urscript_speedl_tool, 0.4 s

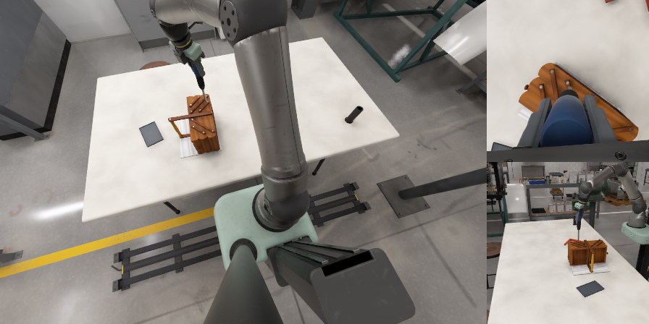R -182 452 603, 14 97 18, 81 0 -59, 34. Base. Camera 793, 0 91 40, 100 0 0

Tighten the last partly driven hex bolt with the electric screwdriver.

speedl(in_tool([0.013, -0.005, 0.010, 0.00, 0.00, 0.00]), a=5)
rq_move(199)
set_base([0.000, 0.000, 0.000])
